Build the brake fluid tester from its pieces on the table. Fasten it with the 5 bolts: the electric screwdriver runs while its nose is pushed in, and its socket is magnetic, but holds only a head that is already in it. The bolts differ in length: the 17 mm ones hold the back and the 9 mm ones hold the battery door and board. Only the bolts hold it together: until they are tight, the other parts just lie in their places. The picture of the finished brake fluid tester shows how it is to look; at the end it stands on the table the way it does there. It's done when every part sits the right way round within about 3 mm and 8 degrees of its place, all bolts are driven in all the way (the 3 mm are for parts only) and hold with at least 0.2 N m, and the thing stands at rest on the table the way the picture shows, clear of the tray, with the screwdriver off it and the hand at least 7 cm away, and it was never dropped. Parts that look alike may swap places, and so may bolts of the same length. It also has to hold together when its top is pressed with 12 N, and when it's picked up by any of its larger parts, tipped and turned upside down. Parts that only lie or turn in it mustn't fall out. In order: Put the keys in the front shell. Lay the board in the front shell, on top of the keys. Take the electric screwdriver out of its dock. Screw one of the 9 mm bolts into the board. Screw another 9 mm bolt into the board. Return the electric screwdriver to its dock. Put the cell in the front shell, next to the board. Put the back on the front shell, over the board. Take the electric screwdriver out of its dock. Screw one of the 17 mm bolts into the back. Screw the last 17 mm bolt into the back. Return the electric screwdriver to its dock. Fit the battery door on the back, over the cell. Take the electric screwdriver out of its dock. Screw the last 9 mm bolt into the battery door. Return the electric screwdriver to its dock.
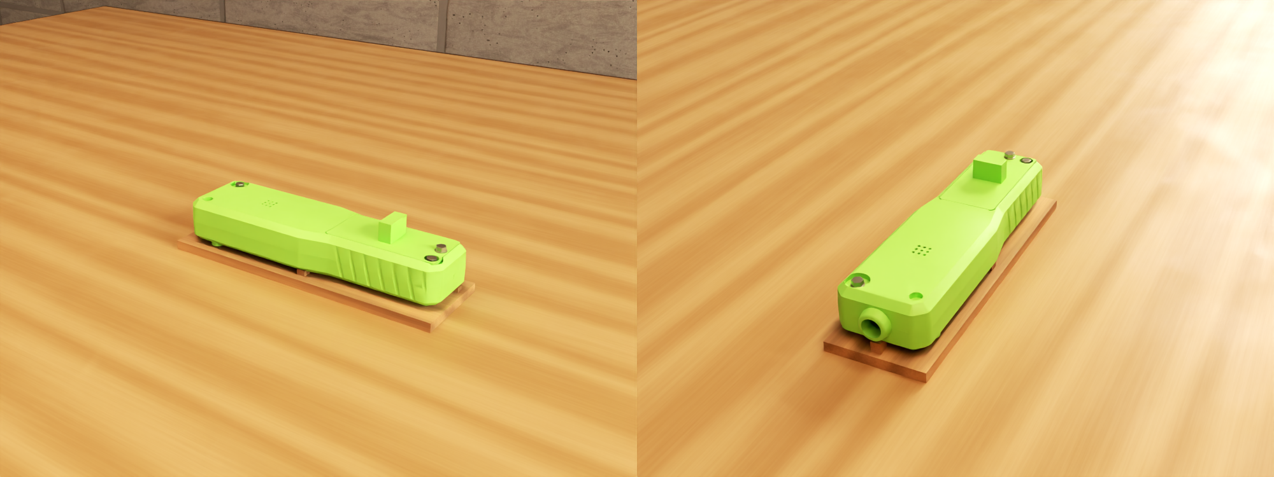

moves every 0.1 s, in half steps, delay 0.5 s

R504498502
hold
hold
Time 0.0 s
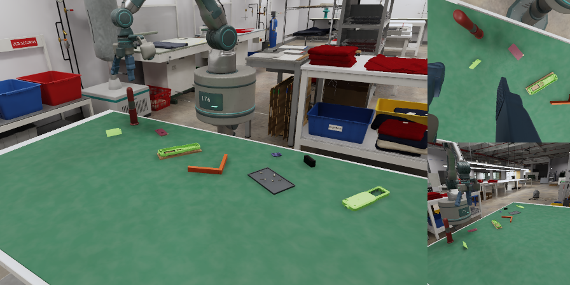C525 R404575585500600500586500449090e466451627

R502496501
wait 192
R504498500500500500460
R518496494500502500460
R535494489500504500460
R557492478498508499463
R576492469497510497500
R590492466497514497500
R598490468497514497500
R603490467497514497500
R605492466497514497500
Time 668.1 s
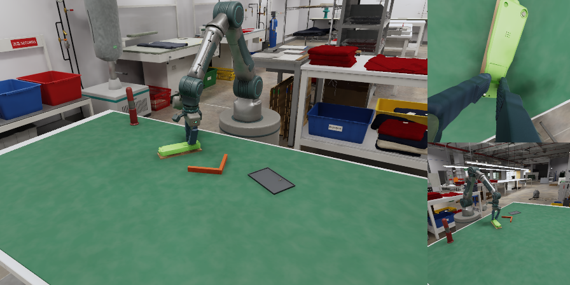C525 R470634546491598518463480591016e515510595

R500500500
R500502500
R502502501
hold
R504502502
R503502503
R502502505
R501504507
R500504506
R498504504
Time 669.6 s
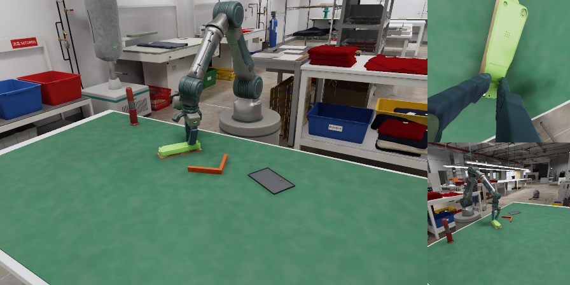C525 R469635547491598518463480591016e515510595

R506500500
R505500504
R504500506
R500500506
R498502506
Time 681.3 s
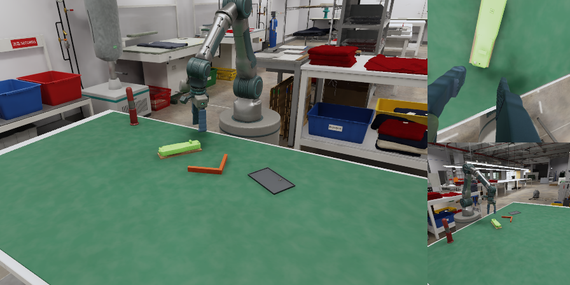C525 R477619558491598518462480590061e525501612

R474406526500516494500
R462420545500524489500
R451446560502530486500
R447468564501534483500
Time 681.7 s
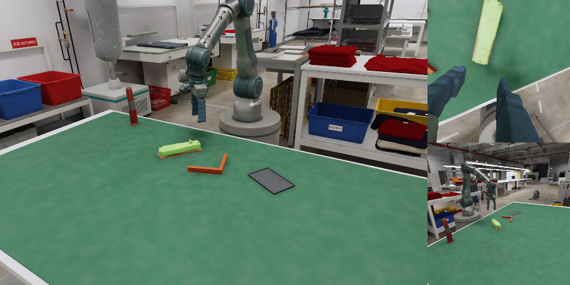C525 R477603558491598518463480591061e529499618

R447486564501536483500
R447492564500536485500
R447498560498536484500
R445500559497536486500
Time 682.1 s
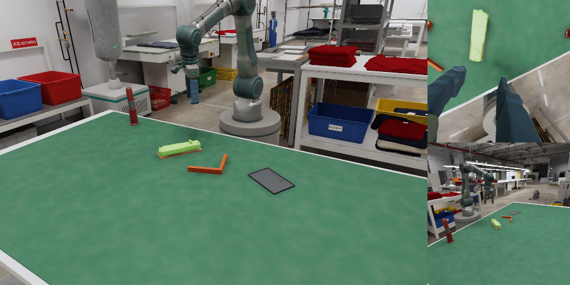C525 R470587566500598518475482595061e529498623

R443500563497534486500
R442498565495534485500
R442498565495534485500
R444498561493534486500
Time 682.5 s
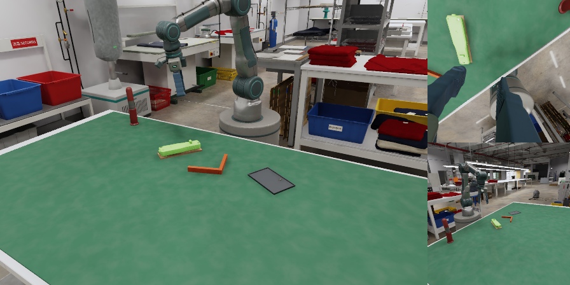C525 R459586578516598515498485599061e522500623

R445496559493534486500
R444494561492536488500
R441496562492536488500
R441496562489534489500
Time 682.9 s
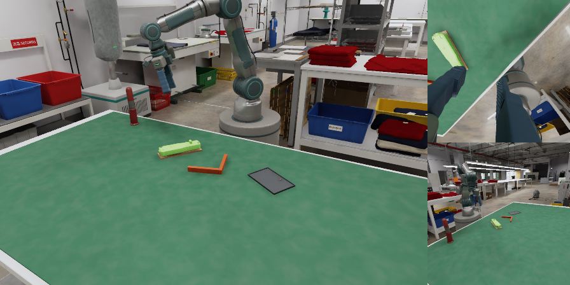C525 R446586591530595506521488597061e512502624

R439498561489534489500
R439498561489534489500
R439496561487534490500
R439494561487534490500
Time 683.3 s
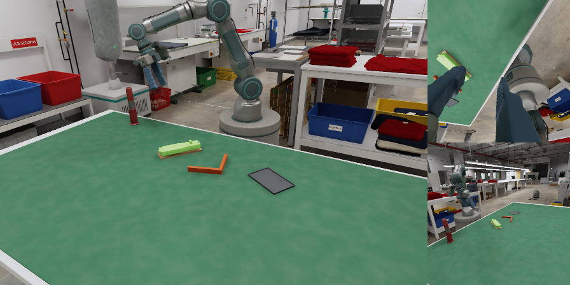C525 R434585603538592491544490590061e500506628

R437496562486536492500
R435500562486536492500
R437502562483534493500
R438504561483534495500
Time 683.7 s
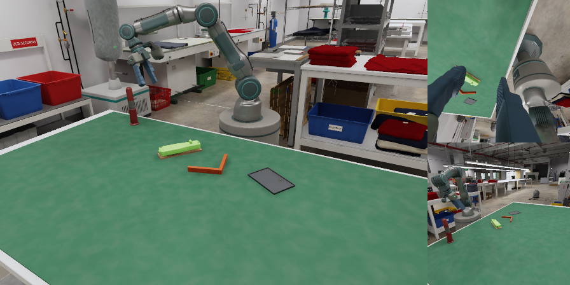C525 R421585616541587474563493577061e488512636

R434512559484534496500
R435528557484534496500
R441552551486530498500
R454570541487526499500
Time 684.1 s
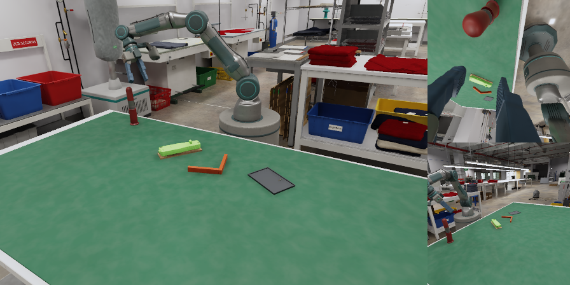C525 R408585628538581455580496560061e477521646

R471584527491516501500
R483590515496510500500
R494578508
R500558504
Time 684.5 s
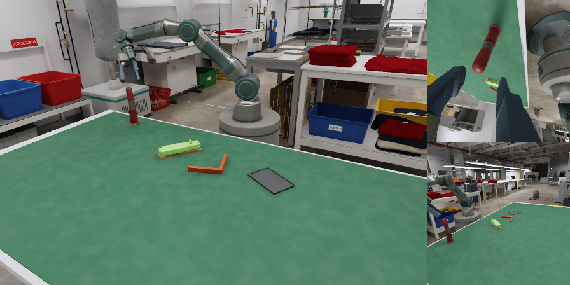C525 R394591640528574439592499540061e468532656

R503536503
R504520500
R504508500
hold
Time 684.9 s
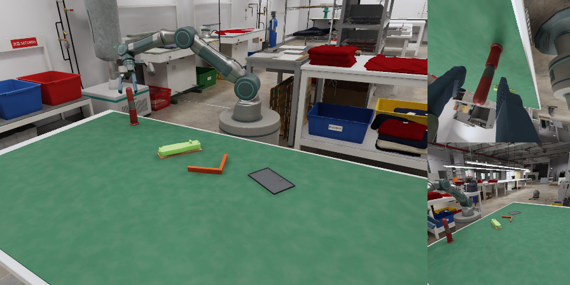C525 R389609644523571434595500532061e463539661

hold
R502496501
hold
hold
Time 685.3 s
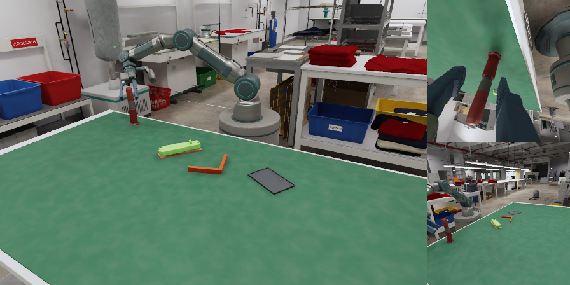C525 R390614644523571434595500532061e462540661

hold
hold
hold
hold
hold
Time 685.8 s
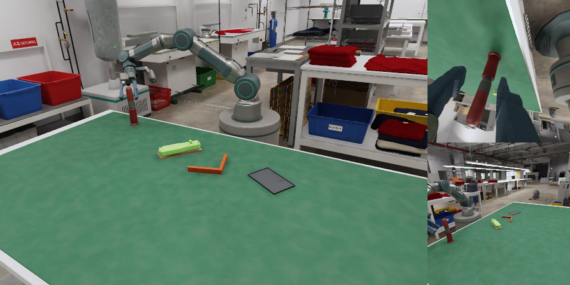C525 R390614644523572434595500532061e462540661

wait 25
R503498497498500499500
R507500488495500496500
R511504474490500493500
R517506455488500493500
R520506441490500493500
R523500436
R520496441
R514494452
R506496466
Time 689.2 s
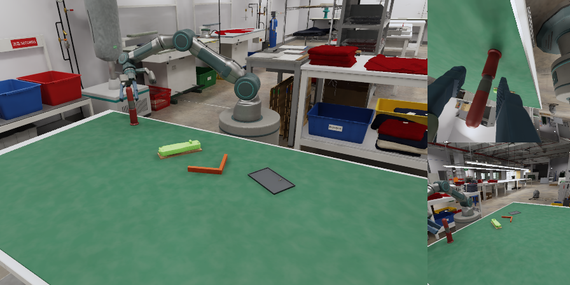C525 R391616639525567430595498532061e461541660

R498496480
R493496491
hold
hold
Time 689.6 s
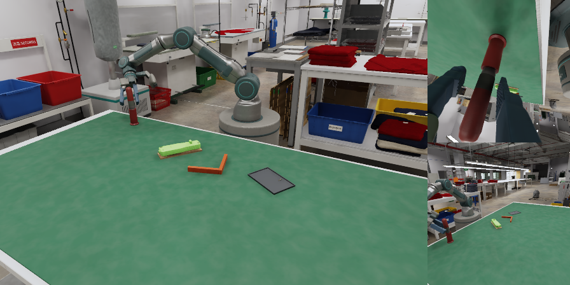C525 R395616627526565429594497533061e463537655

R502498501500500500460
R502498501500500500460
R502498501500500500460
R502498501500500500464
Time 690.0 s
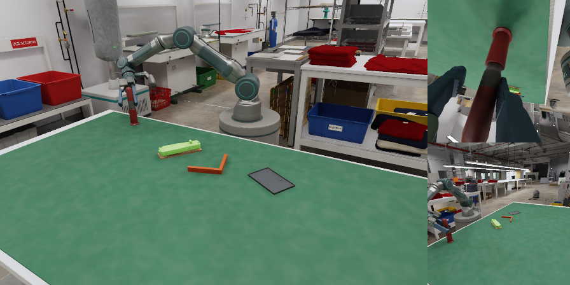C525 R394616624527565429594497533061e462537653

hold
hold
R502496501
R503488499
